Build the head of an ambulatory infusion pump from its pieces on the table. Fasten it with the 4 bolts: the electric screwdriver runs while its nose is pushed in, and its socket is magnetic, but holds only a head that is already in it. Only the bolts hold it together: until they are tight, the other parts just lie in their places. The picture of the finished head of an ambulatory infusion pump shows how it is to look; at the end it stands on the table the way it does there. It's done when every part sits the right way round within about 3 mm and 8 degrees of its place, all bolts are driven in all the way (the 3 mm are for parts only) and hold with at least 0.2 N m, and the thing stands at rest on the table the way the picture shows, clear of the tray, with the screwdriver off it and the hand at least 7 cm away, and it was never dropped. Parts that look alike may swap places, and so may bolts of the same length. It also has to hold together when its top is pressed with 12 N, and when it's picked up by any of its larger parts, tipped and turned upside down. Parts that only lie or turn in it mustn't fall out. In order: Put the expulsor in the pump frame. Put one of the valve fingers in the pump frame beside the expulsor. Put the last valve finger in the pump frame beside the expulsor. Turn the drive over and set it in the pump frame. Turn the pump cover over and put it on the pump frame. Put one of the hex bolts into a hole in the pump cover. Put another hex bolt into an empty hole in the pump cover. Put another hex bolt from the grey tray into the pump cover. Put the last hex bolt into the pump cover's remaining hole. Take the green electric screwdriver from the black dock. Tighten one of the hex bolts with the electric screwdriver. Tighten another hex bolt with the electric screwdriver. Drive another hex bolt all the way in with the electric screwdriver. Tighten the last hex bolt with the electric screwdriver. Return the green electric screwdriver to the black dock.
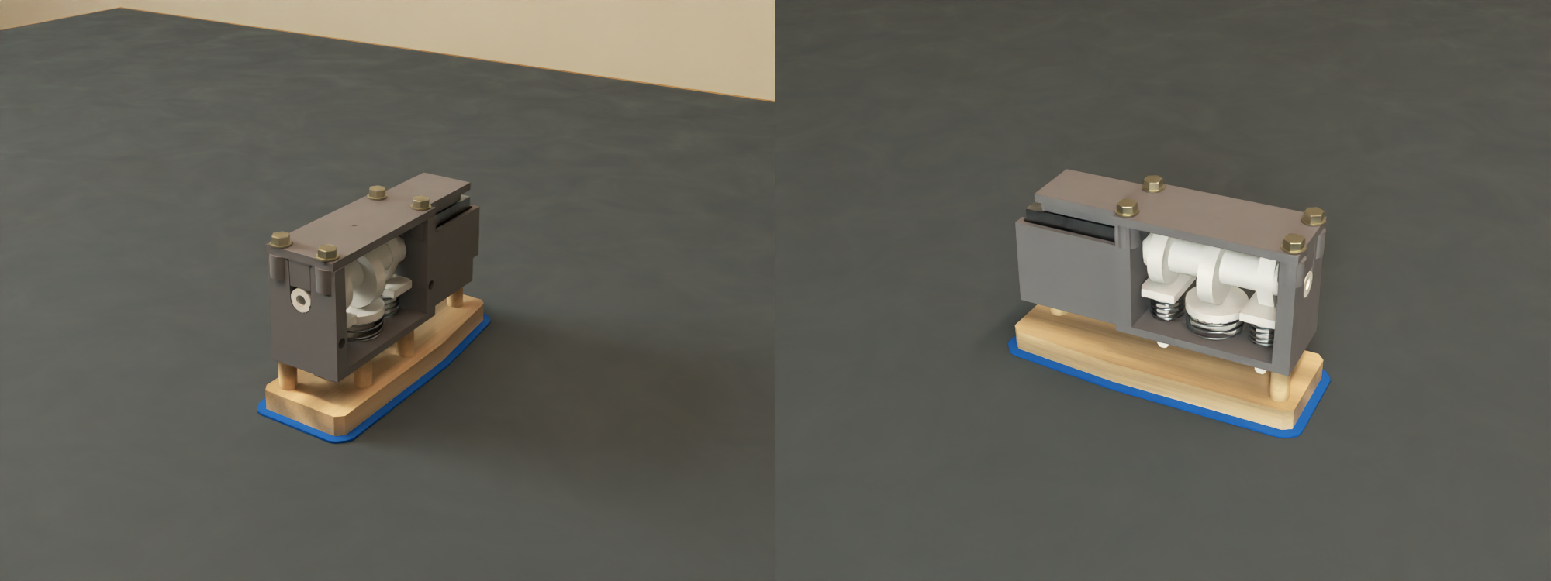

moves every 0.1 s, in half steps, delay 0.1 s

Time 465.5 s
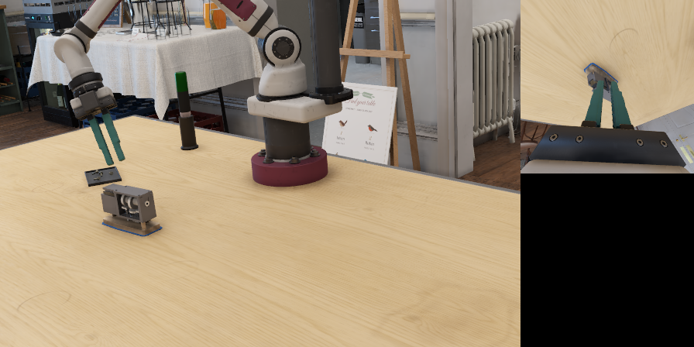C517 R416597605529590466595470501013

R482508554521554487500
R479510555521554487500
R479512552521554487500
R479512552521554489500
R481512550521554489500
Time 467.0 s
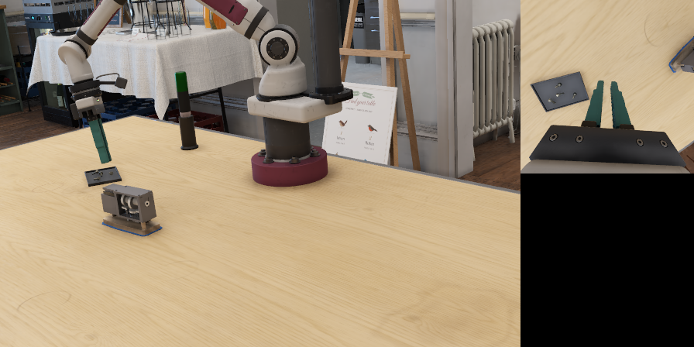C517 R401609649516598486484488402013

R488510549518556495500
R489506550518556495500
R492506553518556495500
R491510554520556496500
R491516551520556496500
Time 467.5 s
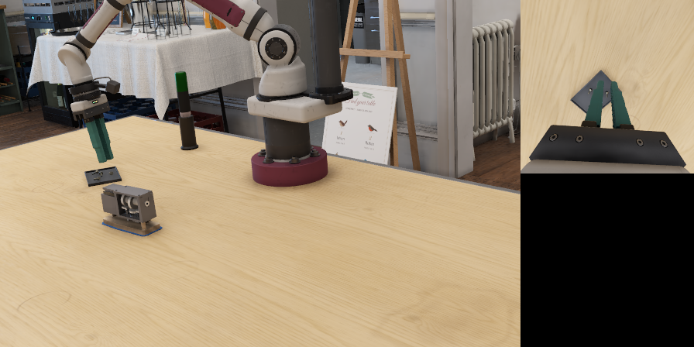C517 R398611663515599494437505423013

R495522547518550498500
R500530538514542499500
R504532523510524501500
R505530510
R501518501
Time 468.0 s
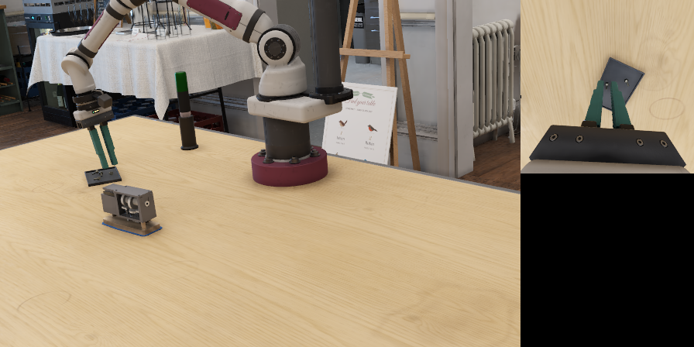C517 R399618670515599499420512441013

R500506500500500500500
hold
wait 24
R500506500
R500516503499496499500
R500518503
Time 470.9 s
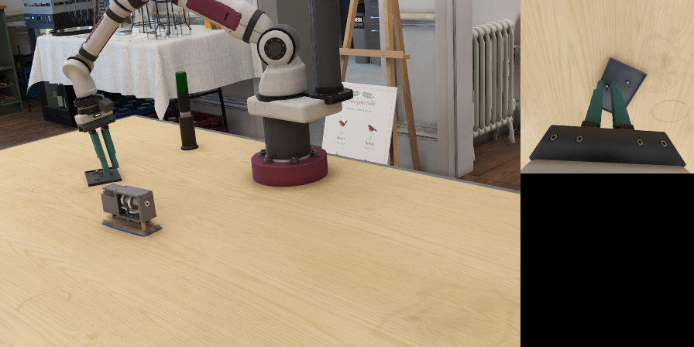C517 R399621670515599499421512440013

R500512500499496499500
R501506499
hold
R500502500
hold
R500502500500500500487
hold
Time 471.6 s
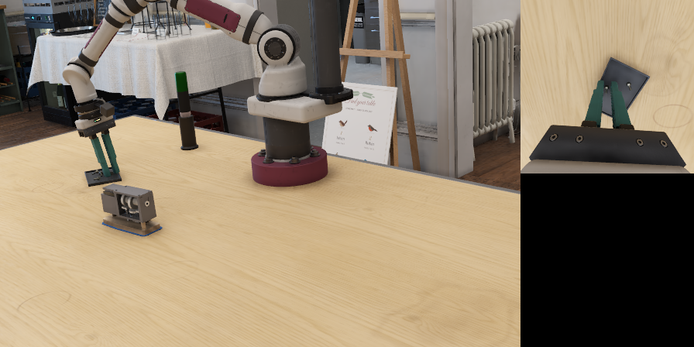C517 R399622670516599499422512439013

hold
hold
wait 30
R501486499
R501466493497502497500
R507460469486506495500
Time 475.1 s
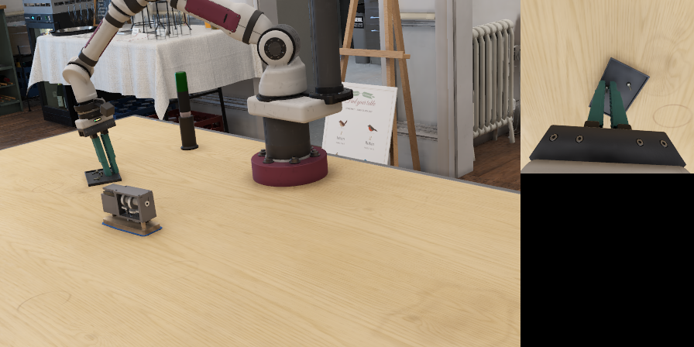C517 R399620670516599499422512439008

R516466436474510490500
R524472410463514487500
R527476394458514486500
R529474390454514485500
R529468390451514485500
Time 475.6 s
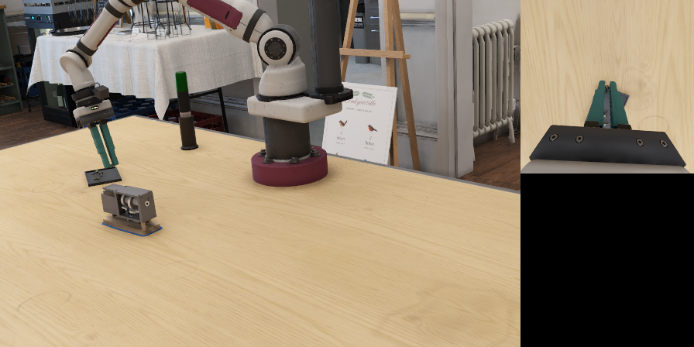C517 R404612650524593472416505445008

R530462391450516483500
R530460391450514483500
R530464391447512484500
R529468390446512482500
R527466389447514481500
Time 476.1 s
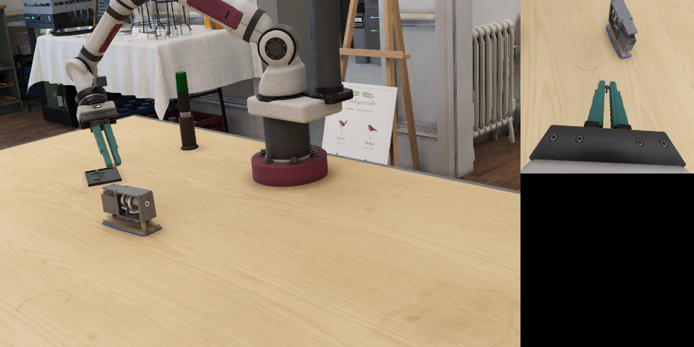C517 R414603619531564429410496457008

R526464390450512481500
R523462390451510482500
R521462389454510482500
R516472398457510482500
R511486409461510483500
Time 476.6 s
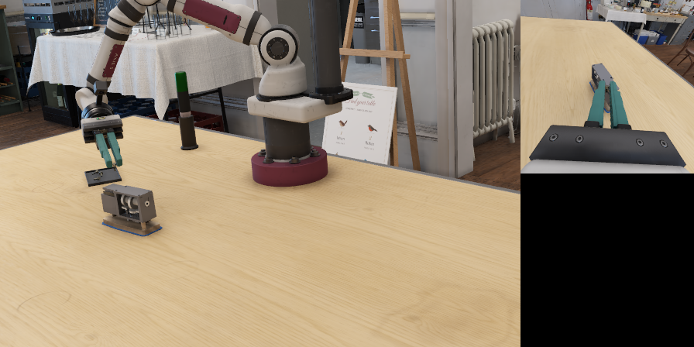C517 R420594592532529410406496466008

R506508438474508490500
R505528472488506495500
R501530493
R499520499
R499510501
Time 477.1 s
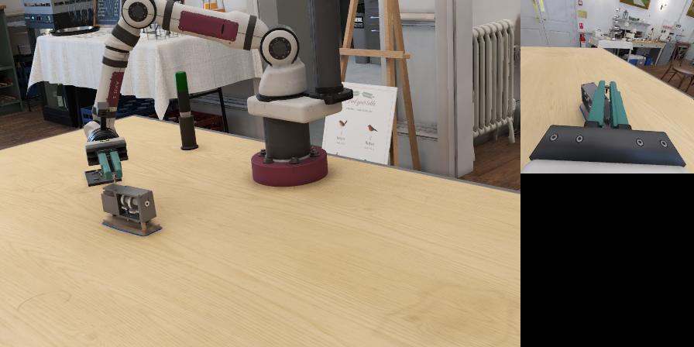C517 R421598582529512405404498471008

R500504500
hold
hold
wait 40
R500502500
R500506500
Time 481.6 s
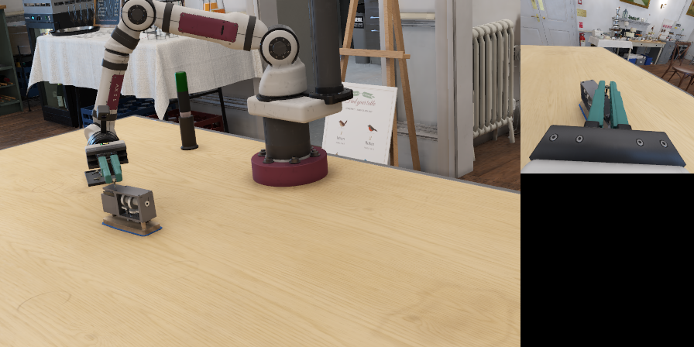C517 R421599582529512405404498471008

R500508500501500501500
hold
hold
hold
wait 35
R500502500499500501500
